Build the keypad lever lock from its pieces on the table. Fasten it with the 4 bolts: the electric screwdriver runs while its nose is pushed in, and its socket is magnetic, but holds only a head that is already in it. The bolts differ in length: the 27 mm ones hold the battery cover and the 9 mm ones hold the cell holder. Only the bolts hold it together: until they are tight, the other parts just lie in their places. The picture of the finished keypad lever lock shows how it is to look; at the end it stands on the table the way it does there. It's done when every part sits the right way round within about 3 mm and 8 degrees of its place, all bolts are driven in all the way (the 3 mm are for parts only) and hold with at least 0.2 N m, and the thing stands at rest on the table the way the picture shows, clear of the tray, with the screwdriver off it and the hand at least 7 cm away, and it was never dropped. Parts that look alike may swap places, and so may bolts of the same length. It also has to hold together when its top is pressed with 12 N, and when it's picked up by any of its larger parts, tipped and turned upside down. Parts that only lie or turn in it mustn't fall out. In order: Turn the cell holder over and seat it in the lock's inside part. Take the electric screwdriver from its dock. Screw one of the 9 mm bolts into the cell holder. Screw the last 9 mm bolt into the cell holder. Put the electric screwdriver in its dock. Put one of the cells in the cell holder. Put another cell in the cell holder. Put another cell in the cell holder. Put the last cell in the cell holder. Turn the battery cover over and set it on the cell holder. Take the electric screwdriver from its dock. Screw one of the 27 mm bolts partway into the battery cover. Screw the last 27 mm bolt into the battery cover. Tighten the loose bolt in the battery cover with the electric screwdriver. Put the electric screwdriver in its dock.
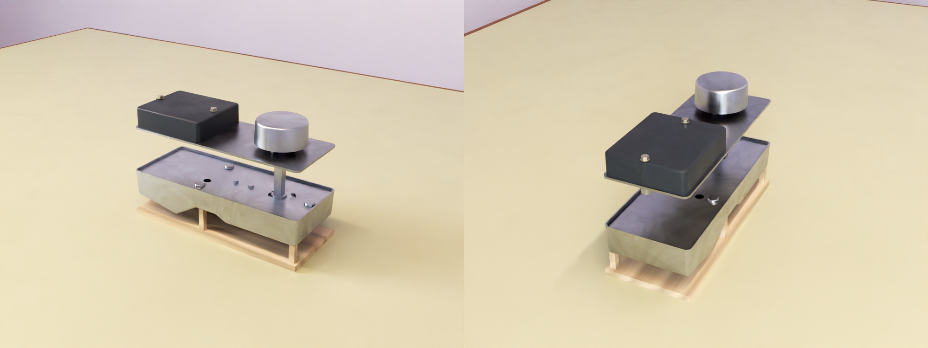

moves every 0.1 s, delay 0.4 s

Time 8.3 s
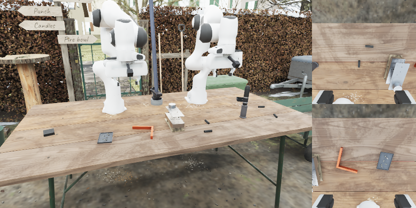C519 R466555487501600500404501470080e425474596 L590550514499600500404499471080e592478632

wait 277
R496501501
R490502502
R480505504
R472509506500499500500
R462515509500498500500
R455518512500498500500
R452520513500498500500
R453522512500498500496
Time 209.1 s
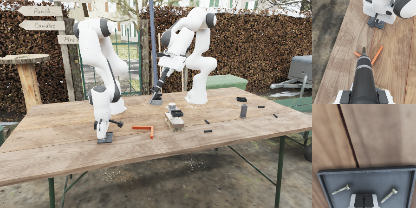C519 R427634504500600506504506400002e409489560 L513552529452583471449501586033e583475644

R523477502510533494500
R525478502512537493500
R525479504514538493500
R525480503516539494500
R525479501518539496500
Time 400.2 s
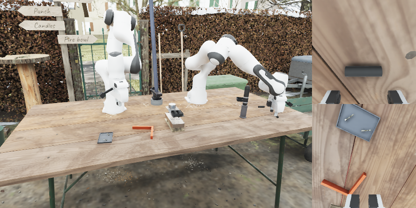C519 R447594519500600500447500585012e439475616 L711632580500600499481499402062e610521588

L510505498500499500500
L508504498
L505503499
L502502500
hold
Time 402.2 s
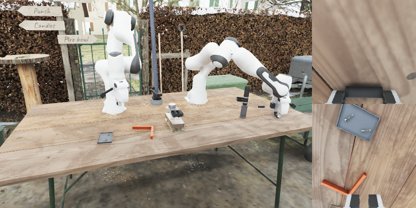C519 R447594519500600500447500585012e439475616 L717635579500600499483499402048e615526587

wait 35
Le503496503
Le508490507
Le510487509
L500497499
L499493498
L496487493
L493481487
L487476478500499500500
L482474472500498500500
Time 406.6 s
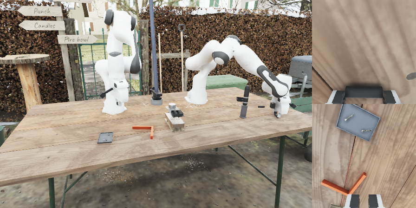C519 R447594519500600500447500585012e439475616 L717634579500600499483499402048e617521590

L475474467500498500500
L471474467501498500500
L468475468501497501500
L467474468500497501500e471487504
L463476469500498500500
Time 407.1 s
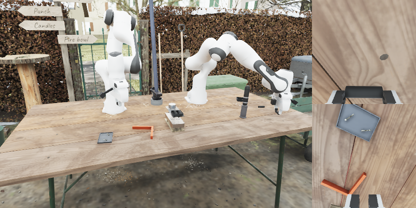C519 R447594519500600500447500585012e439475616 L712624570501600498484499401048e611515591

L460477469500498500500
L459480471500498501500
L458481472500498500500e472490509
L456483475501498500500
L454484478500498500500
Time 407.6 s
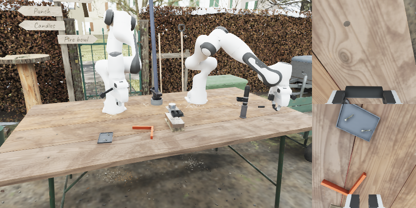C519 R447594519500600500447500585012e439475616 L692609552501600499490499401048e592506595

L454484481500497501500e473490514
L452484481
L453487480501498500500
L455490480500497500500
L454492482e478498511
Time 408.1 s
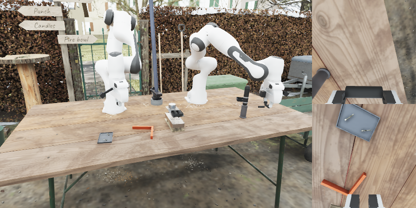C519 R447594519500600500447500585012e439475616 L672601540501600499494499400048e581501600

L453491484500498500500
L449492485501498500500
L449492487500498501500
L448493488500498501500e480498515
L448495489500497500500
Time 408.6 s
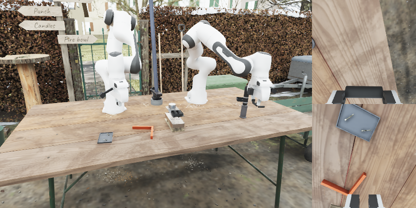C519 R447594519500600500447500585012e439475616 L644593529501600498499498400048e565497609

L447497489501498500500
L450497489500498500500
L449497490500498500500e482504512
L447498492500498501500
L447498494500498501500
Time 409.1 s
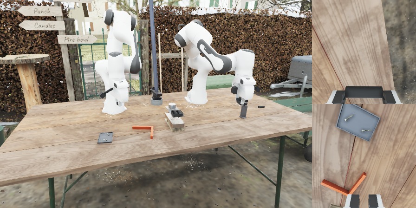C519 R447594519500600500447500585012e439475616 L616590523501600498505498400048e554497617

L448499496500497500500
L447501497500498500500e483506513
L446503498500498500500
L446504501500498500500
L446505504500498501500
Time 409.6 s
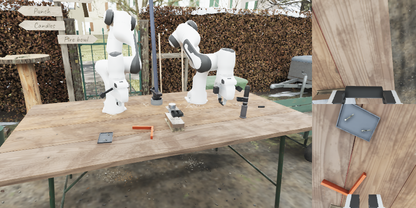C519 R447594519500600500447500585012e439475616 L589589518501600498509498400048e546498624

L447507506500498501500e486507513
L447510507500498500500
L449512511500498500500
L453513514500498501500
L457515517500498501500
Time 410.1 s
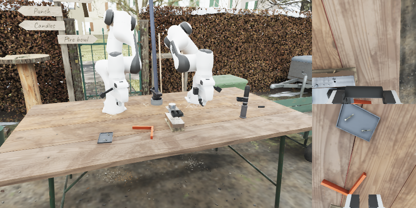C519 R447594519500600500447500585012e439475616 L560591519500600499514498401048e538501631

L462517519500498500500e487508515
L471517517
L479515512
L489511507e494506504
L494509505
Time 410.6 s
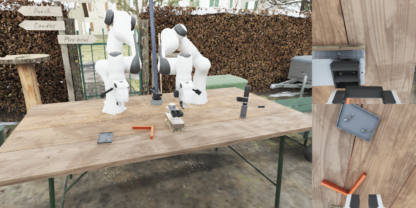C519 R447594519500600500447500585012e439475616 L537597525500600499518498402048e532504637

Le495506502
hold
L500500500
L501500500500499500500
hold
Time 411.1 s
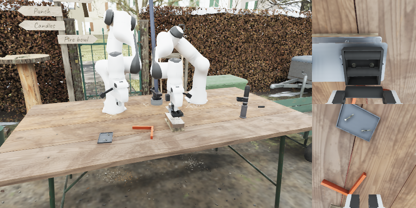C519 R447594519500600500447500585012e439475616 L527604531501600498519498402048e528508642

L500500500
hold
hold
hold
hold
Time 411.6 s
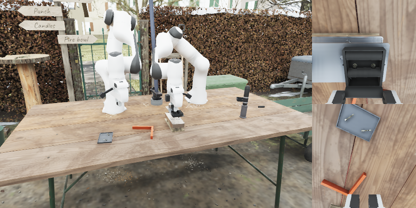C519 R447594519500600500447500585012e439475616 L527604531501600499520498402048e527509642

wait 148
L500502500498500501500
L500504500494501502500
L500505500492501501500
L501504500493500500500
L501503500
L500503500498500500500
L500502501
L499502502
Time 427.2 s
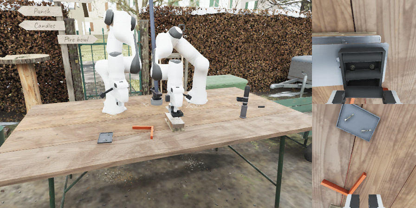C519 R447594519500600500447500585012e439475616 L527606531499600490519491402048e527508644

L500501501502500500500
L500501501505500501500
L501501500506500501500
L501501500507500501500
L500502500505500501500
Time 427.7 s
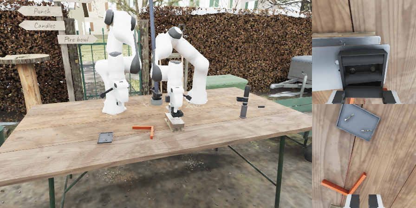C519 R447594519500600500447500585012e439475616 L527607532499599489519489402048e526509645

L500503501
L499503500501500501500
L499503500
L499502500
L499502500
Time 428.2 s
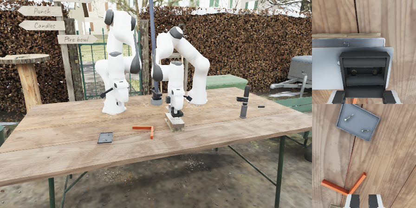C519 R447594519500600500447500585012e439475616 L527608532498600498519498402048e528509641

hold
hold
hold
hold
hold
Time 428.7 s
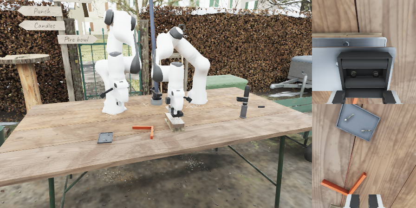C519 R447594519500600500447500585012e439475616 L527609532497600498519499402048e528509640

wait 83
L500500500500500500509
hold
hold
hold
hold
hold
hold
hold
hold
hold
L500499500
L501496500
L502492500
L504485499500501500500
L507478498500502500500e505491505
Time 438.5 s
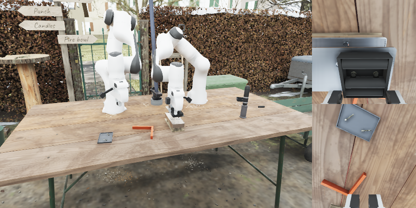C519 R447594519500600500447500585012e439475616 L527609532497600498519499402057e528509640

L514469496500504500500
L519463494500505499500
L526459492500507499500
L531458492500509500500e516483500
L536459493500509500500
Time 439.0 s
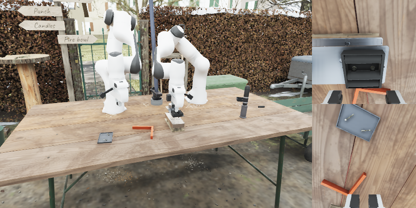C519 R447594519500600500447500585012e439475616 L530601531497600498517499401057e530504642

L537462497500510499500
L539465499500510499500
L541467501500510499500
L544469503500510499500
L546470505500510499500
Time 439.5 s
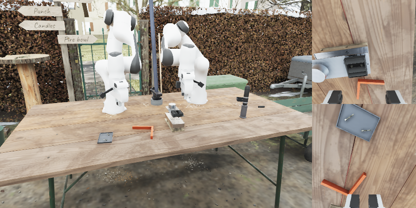C519 R447594519500600500447500585012e439475616 L545580527497600498502498400057e540494643

L548473506500509499500
L548477508501509499505
L550481511501510499500
L551483513500510500500
L552486515500510500500
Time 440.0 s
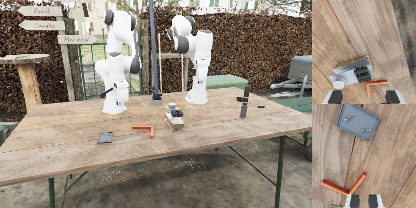C519 R447594519500600500447500585012e439475616 L568563529497600497483497401057e550486645

L552488516500510499500
L551490516500510499500
L550492517500509499500
L549495519500509499500e512495501
L549498522500510499500
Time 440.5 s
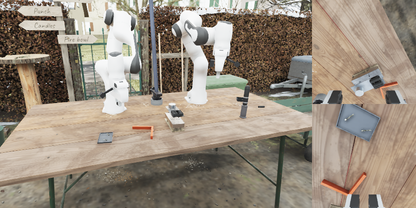C519 R447594519500600500447500585012e439475616 L595553535497600498465497406057e558482647

L550501523501510499500
L548502523500509499500e514495500
L547507524500509499500
L545511524500510499500
L545514525500510499500
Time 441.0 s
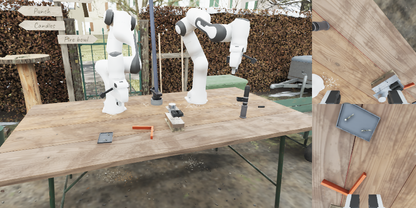C519 R447594519500600500447500585012e439475616 L619551544497600498450497414062e563479648

L546515526500509499500e520495498
L545516527500509499500
L543518528500510499500
L540519529500510499500e522496500
L538520530500509500500
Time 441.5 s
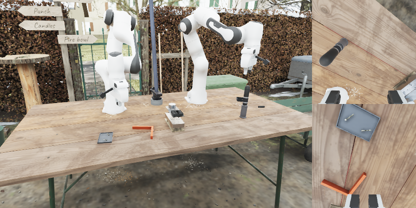C519 R447594519500600500447500585012e439475616 L647556558498600498433497426062e573476647

L537522529500509499500
L536525529500509499500
L535528529500510499500
L534529531500510499500
L532531532500509499500
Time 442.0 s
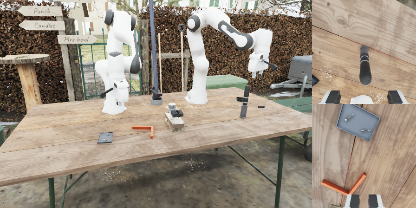C519 R447594519500600500447500585012e439475616 L669566573498600499420497440062e585474646

L530533532500509499500
L528536532500510499500
L526538533500510499500
L524538533500509499500
L523538533499509499500
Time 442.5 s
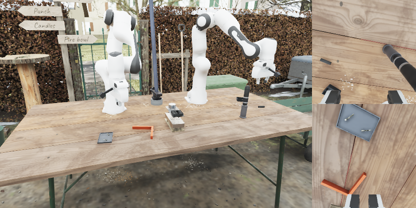C519 R447594519500600500447500585012e439475616 L686579588498600499411498454062e598474647

L520539532499510499500
L516542531500510500500
L513543529500509499500e541519524
L511542529500508499500
L509538526500507499500e532521524
